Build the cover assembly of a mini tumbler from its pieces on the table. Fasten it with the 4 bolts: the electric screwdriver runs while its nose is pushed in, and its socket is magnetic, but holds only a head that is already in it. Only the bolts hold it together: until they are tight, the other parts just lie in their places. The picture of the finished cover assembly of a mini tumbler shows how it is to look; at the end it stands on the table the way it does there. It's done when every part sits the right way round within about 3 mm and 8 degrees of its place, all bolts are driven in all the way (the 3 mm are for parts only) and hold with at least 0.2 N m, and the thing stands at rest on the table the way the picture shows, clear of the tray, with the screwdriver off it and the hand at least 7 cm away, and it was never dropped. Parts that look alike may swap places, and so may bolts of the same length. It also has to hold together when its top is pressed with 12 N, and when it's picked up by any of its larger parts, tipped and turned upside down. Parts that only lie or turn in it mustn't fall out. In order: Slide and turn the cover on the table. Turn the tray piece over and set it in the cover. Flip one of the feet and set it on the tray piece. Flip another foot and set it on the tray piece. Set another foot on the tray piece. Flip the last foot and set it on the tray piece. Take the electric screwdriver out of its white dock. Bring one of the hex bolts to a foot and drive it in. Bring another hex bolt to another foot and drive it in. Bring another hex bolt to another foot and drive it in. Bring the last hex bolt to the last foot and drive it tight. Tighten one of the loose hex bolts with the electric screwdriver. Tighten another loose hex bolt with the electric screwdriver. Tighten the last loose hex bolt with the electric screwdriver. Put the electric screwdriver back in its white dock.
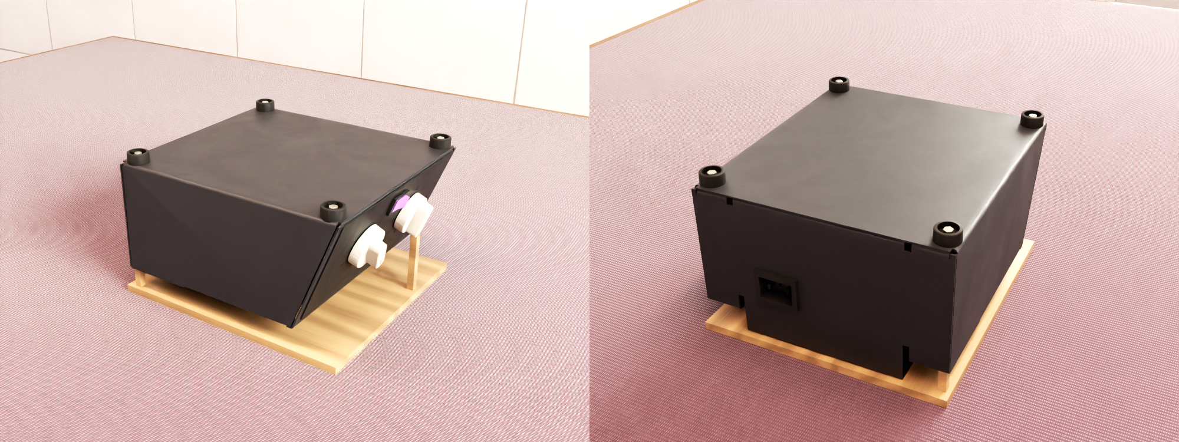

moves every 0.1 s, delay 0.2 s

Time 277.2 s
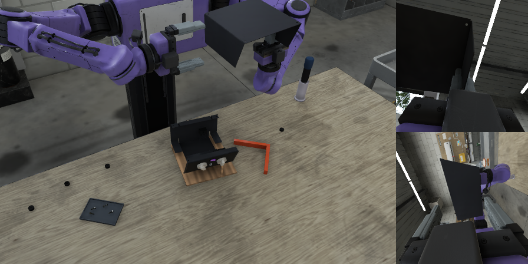C543 R502613452587500549500600500093e378608461 L553608483496400498586496550005e588641558

hold
L500497502498500502500
hold
hold
hold
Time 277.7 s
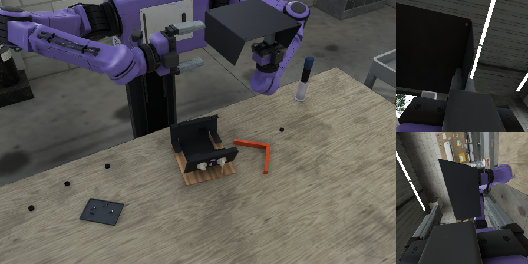C543 R502613452587500549500600500093e378608461 L553609483499400499586499550005e587643557

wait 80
R504500503
R509501506
R519502511500499500500
R526502515 L500498501
R530502517501499500500
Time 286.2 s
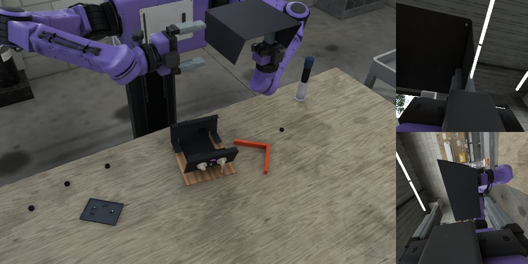C543 R503613453587500550500600500093e379607461 L553609483500400500586499550005e587643557

R528501516
R524501514
R520500512
R515499509
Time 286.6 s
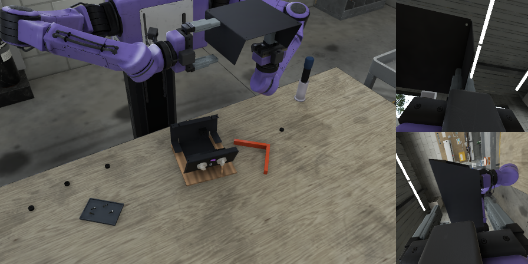C543 R513614458586500551500600501093e386606458 L553609483500400500586499550005e587643557

R511500507
R506500504
R503500503
hold
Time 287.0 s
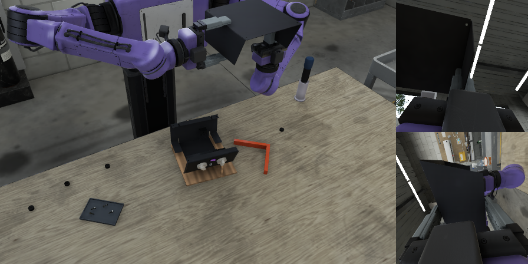C543 R519614462586500551500600501093e391605457 L553609483500400500586499550005e587643557

hold
R499499501499500500460
R499500501499500500460
R499500501500500500490 L500499501
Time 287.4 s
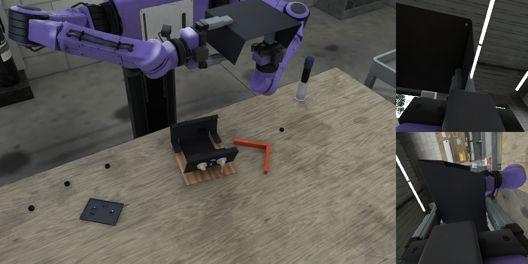C543 R520614462586500550500600501093e392605457 L553609483500400500586499550005e587643557

R499500501500500500490 L500499500499500502500
R499499500500500500490
hold
hold
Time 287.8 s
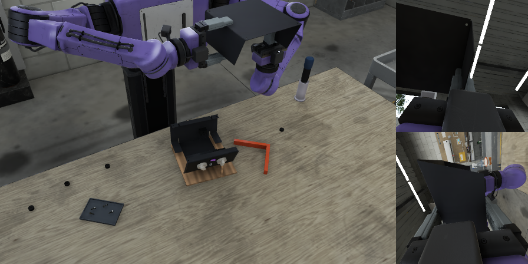C543 R520614462586500550500600501088e392605457 L553609483500400500587500550005e587643557

R500500501
hold
hold
hold
hold
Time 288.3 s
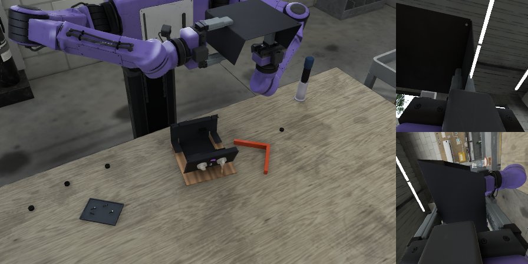C543 R520614462586500550500600501088e392605457 L553609483500400500587500550005e587644557

hold
hold
L500498501500500500525
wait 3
L499500501
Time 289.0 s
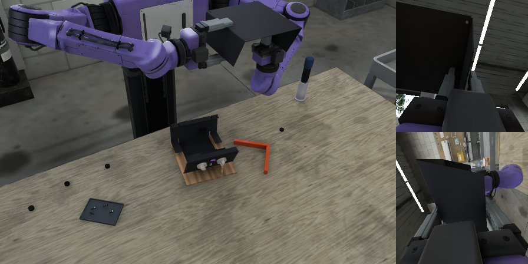C543 R520615462586502550498600500088e392604457 L553608483499400500587499550030e587643557

hold
R499497500
hold
hold
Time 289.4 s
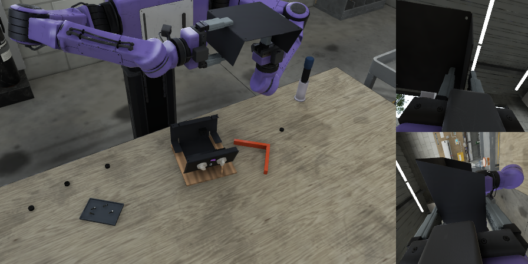C543 R520615462586502550498600500088e392604457 L553608483500400500587500550030e587643557

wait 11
L500502501
L500507500
L500515500
L499525500
L499535500
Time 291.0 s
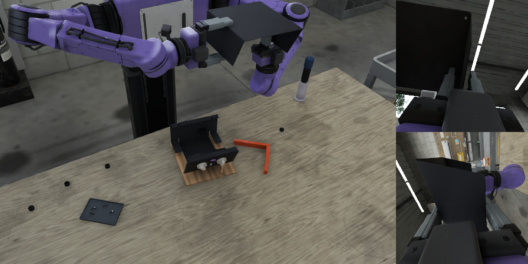C543 R520614462586502550498600500088e392604457 L553610483500400500587500550030e587644557

L500544501e493523496
L504546503
L512542507
R497500500 L522531513500500499500
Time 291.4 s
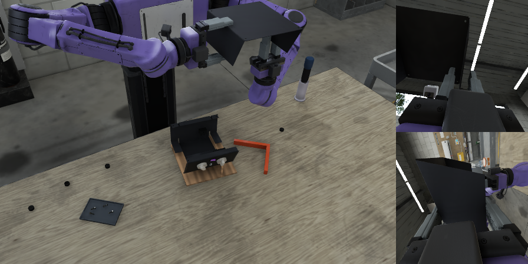C543 R520614462586502550498600500088e392604457 L553622483500400500587500550030e586650556

R493504499501501498500 L535519521501500498500
R484510496501502498500 L541507527503500494500
R474517493501505498500 L540497530507500486500
R462523489500506498500 L530491527513500476500
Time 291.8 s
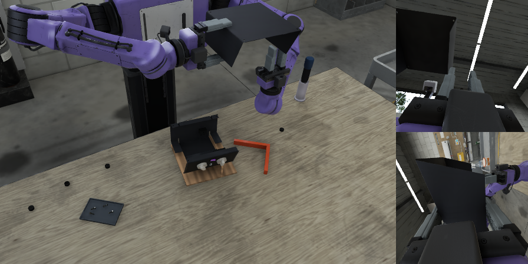C543 R518616462587501550498600500088e391604457 L562633488498400499587498550030e585656561

R453529487500508498500 L518489523519500465500
R449533486500508498500 L505495517524500456500
R450536487501508498500 L495505510527500450500
R456538490501507498500 L487519503529500447500
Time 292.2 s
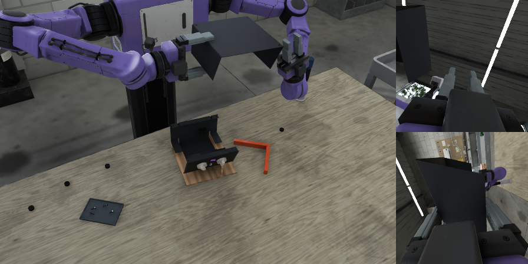C543 R506625457590502543498600499088e379610460 L572630497469407482581464546030e591646579

R464540492501506498500 L483531496530499446500
R474544494501505498500 L482541492530499446500
R484548496 L482546491530500446500
R493551499 L489548494530500446500
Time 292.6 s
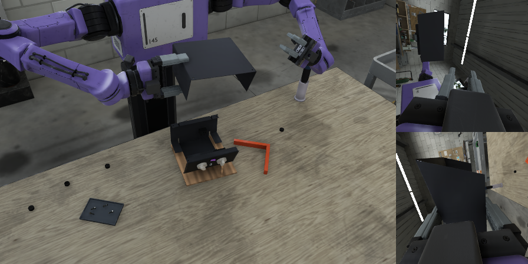C543 R491638453594501535499600500088e365620466 L567637498424452457542412523030e590635597

R499553501 L501547500530500446500
R500554502500500499500 L520545509529499446500
R500553503 L538543520529500446500
R499553502 L554541529529500446500
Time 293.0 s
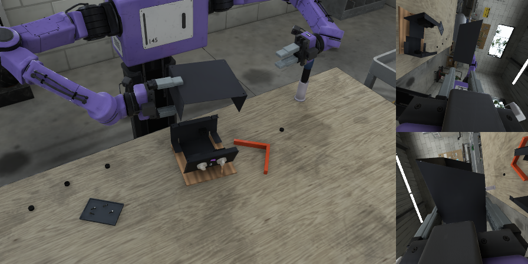C543 R488657453594501533499600500088e364625466 L564653496415522452481403488030e588632603

R499553501 L566538536529500446500
R499551500 L570533537528500449500
R500545500 L566527536526500454500
R500535500 L554519531522500463500
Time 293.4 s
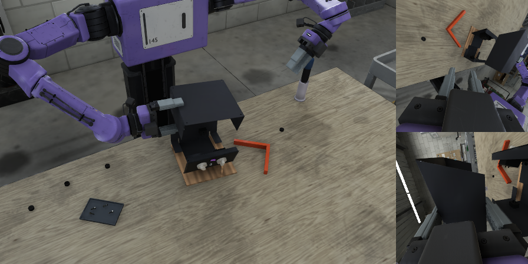C543 R488676453594501533499600500088e369630461 L582667506449581470430441460030e588630603

R501525500 L539513524516501472500
R501515501 L524507515510501482500
L511504508
L503502503503501497500
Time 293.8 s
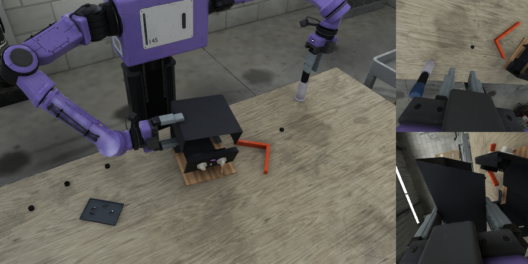C543 R488688453594501533499600500088e375634458 L600674516487599492415485450030e588628602

hold
R499498501
hold
hold
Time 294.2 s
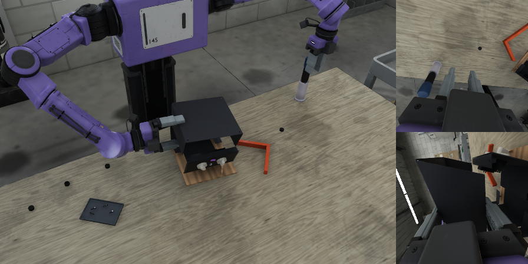C543 R489690453594502533498600500088e376635457 L602675517492600496414491450030e588627601

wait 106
R500499500
R500502499501499497500
R501508498501497497500
R501515498500497497500
R501522499500497497500
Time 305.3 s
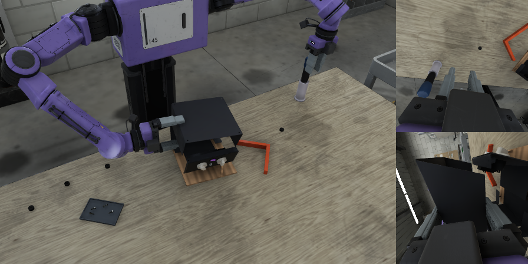C543 R489690453594501533499600500088e376636457 L602675517492600496414491450030e589627601

R499529502
R499535504
R499531504
R498528505
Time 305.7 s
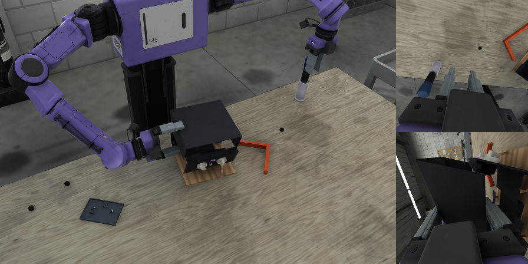C543 R489697452593498537502600500088e382640455 L602675517492600496414491450030e589627601

R498524504
R499519503
R500516502
R500512501
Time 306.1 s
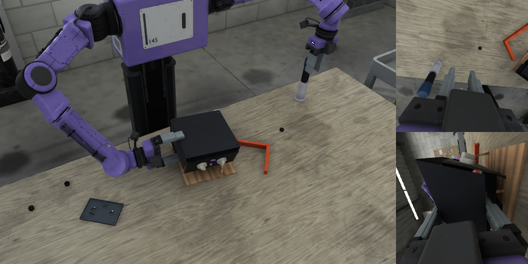C543 R488708454593499537501600500088e386646454 L602675517492600496414491450030e589627601

R500508501
R500506499
R500505499
R500504498
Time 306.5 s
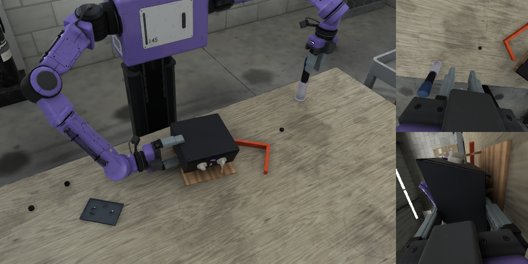C543 R488713455592499538501600500088e388649454 L602674517492600496414491450030e589627601

hold
R500502497
hold
hold
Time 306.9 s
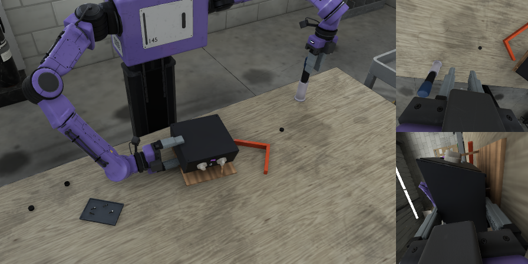C543 R488714456593498538502600500088e388650454 L601674517492600496414491450030e589627601

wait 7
R501501497499501500514
hold
hold
hold
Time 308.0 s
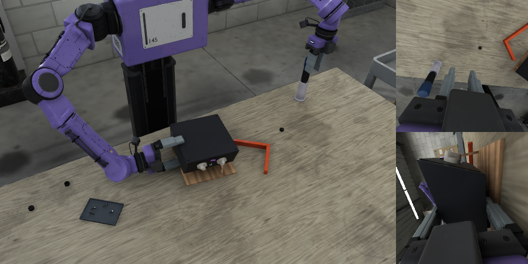C543 R488714455593498537502600500094e388650454 L601674517492600496414491450030e589627601

R499500501 L500499501
hold
hold
hold
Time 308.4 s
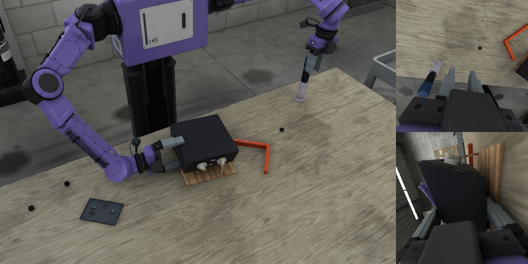C543 R488715455593498537502600500094e388650454 L602674517492600496414491450030e589627601

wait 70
R498500499
R496500498
R492500497
R488499496
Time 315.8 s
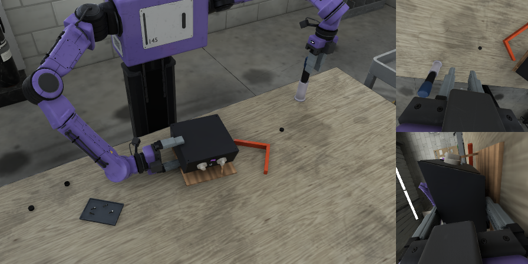C543 R488715455593498537502600500094e388650454 L602674517492600496414491450030e589627601

R483497494
R479494492
R478489491
R477484491500501501491
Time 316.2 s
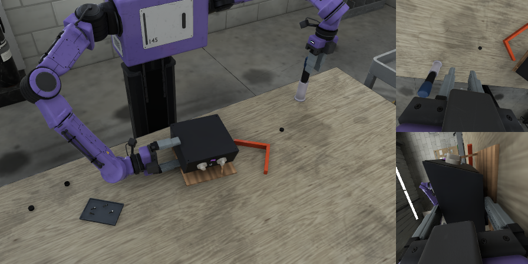C543 R484715453593498537502600500094e386649454 L602674517492600496414491450030e589627601

R476483493499504506500
R474484494497508511485
R470491495495514520500
R466499496494519527482
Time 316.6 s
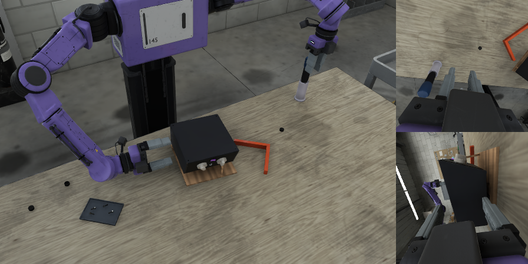C543 R477710450594500535500600500085e379645457 L602674517492600496414491450030e589627601

R469505498496520527500
R476506499497517522500
R482506499499512517500
R485507499500510515500
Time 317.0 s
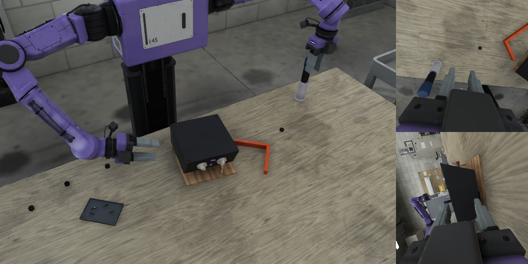C543 R465709449595528516472596496052e360635469 L602674517492600496414491450030e589627601

R486507499500510514500
R485506500500510515488
R482506500500511516500e485507527
R478507499501513519500
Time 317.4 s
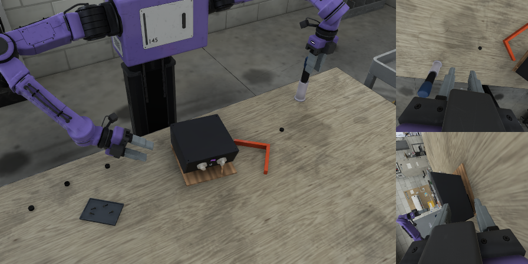C543 R460711448589546502454589501052e351638481 L602675517492600496414491450030e589627601

R477508499502514520500
R476508498503515521496
R471509499506518524500
R463511500509522529500
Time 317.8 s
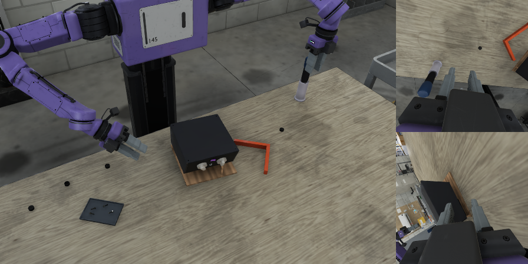C543 R453713448577563490438578509040e346639490 L602674517492600496414491450030e589627601

R456512501512526534500
R451512503516528536500
R451510505519528535500
R454509507520526531500
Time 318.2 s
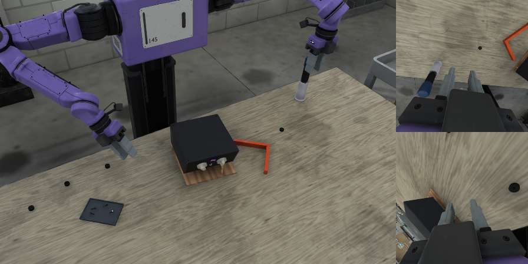C543 R442716449550585482422553532036e344638493 L602674517492600496414491450030e589627601

R463506507517521526500
R473504506514515519500
R484502504509509512500
R491502502
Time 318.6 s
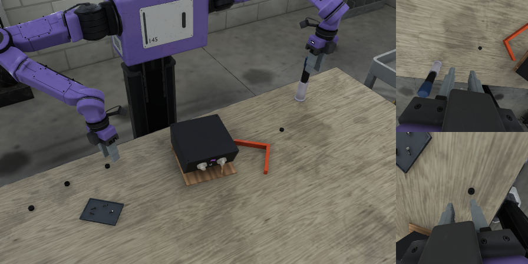C543 R426719450511599492425514564036e347637486 L602674517492600496414491450030e589627601

R497501501502502502500
hold
hold
hold
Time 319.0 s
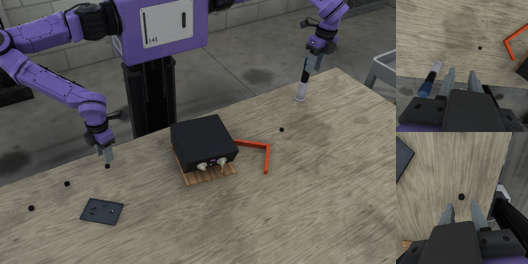C543 R422720451501600499430501571036e349636483 L602674517492600496414491450030e589627601

hold
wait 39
R500500500500500500503
R500503500
R500507499500500500492
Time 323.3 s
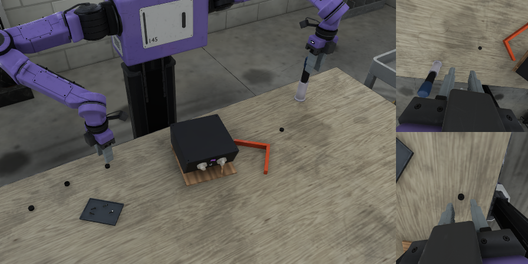C543 R422720451501600500430501571037e349636483 L602674517492600496414491450030e589627601

R499514498
R499519497
R500522498500500501500
R500520499
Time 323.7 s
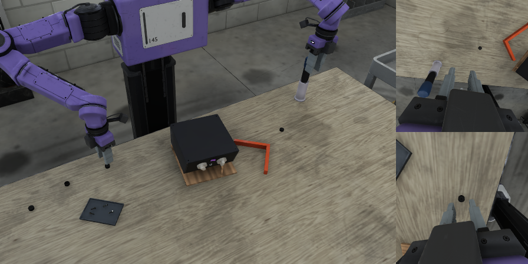C543 R422723451501600500430501571031e350636482 L602674517492600496414491450030e589627601

R500515500
R500510500500500500503
hold
R500503500500500500497
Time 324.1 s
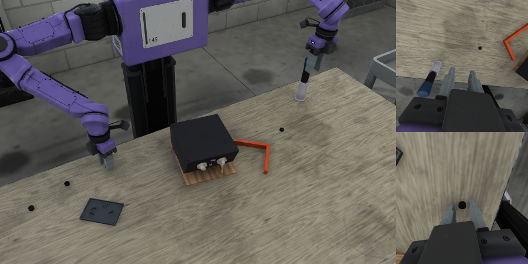C543 R422729450500600500430500571031e352636478 L602674517492600496414491450030e589627601

R500501500
R500500500500500500469
hold
hold
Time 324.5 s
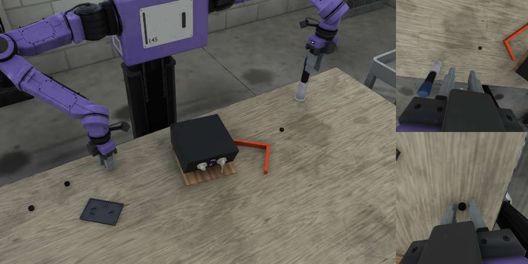C543 R422731450500600500430500571017e353636477 L602674517492600496414491450030e589627601

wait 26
R500499500 L496501498501498501500
R500497500 L490501495504495502503e502499490
R501493500 L479502490509490506500
R501490500501500499500 L468503484513485510494
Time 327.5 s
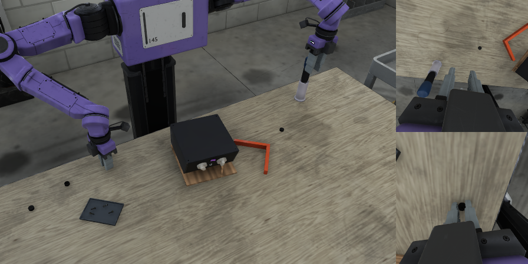C543 R422730450500600500430500571016e353636477 L601675517491600497414491449031e589627601

R505486500504500496500 L455502476517479515500
R509483501508502491500e496495505 L446504469521474519497e503480445
R520480503514503484500 L440503465522471523500
R532478505521505477500 L437504462521470525500
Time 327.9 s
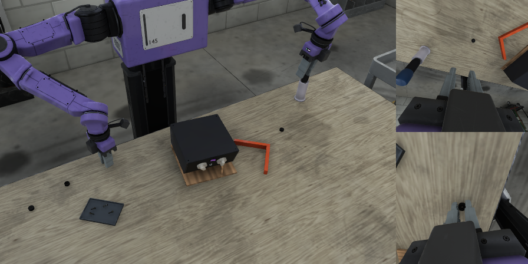C543 R423727450502600502430500571016e352637479 L589675511478597509427490432026e590623591

R546475506525506471500 L435504461517470527500e496500455
R556471506527507468500 L435503459515470529500
R563467505526507468500 L435502458512469531500
R567464504524506469500 L437500457509469532500
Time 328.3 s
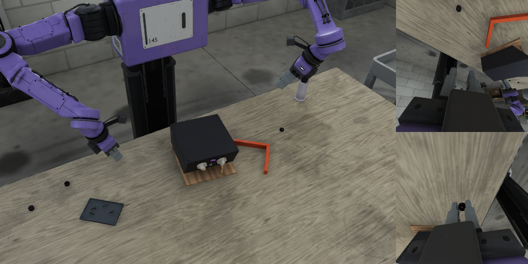C543 R434719452529593525434500575016e352636479 L568677497446582518458492410026e590618572

R569463503521506471500e523500473 L438500457506469533500e501524490
R569463503519506473500 L440500456503469533500
R569463503517506475500 L440499456500469534500
R568463502516505477500e530508474 L442498454497469533500
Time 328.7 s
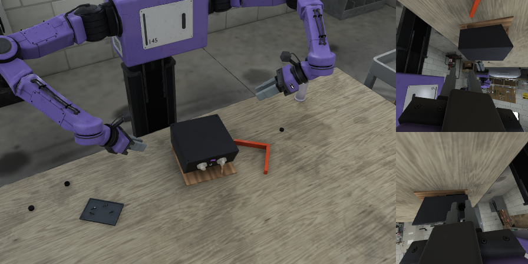C543 R457707454559567545440500580016e358635471 L546677482416554501495495400026e589623563

R567465502514505478500 L446498457495470531500
R566465501513504478500 L454499461494472528500
R565465501513504479500e535517480 L465498469494477522500
R565465500513504480500 L476499477495483516500e496528498
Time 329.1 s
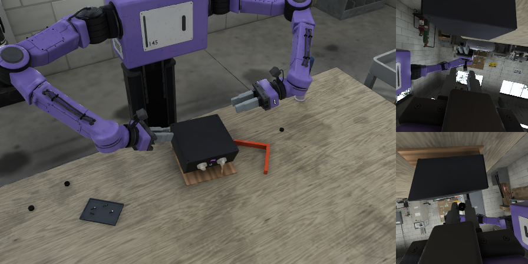C543 R480694455576539551444500583016e369637462 L526677466407519469531497405026e589635562

R561467500512505481500 L486499486497489509500
R555470500510504483500
R543475500507504487500
R531482500505502491500 L501500500499499500500
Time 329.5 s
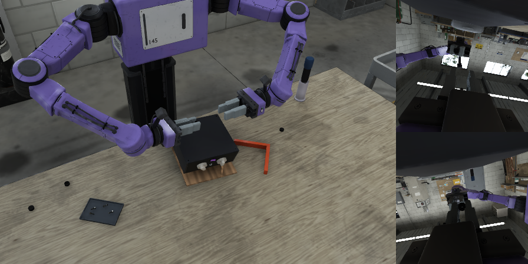C543 R502683455585513552448500585016e381643455 L518676459413501451549501413026e588644560

R518490501503502495500
R509495501502501497500
hold
hold
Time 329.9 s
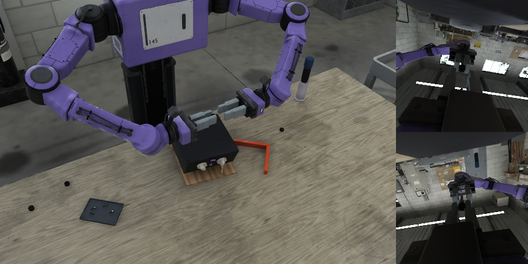C543 R512676455587501550450500587016e390647453 L518676458413500450550500413026e588645561

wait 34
L497499499
L493499496
L488499494
L486499492
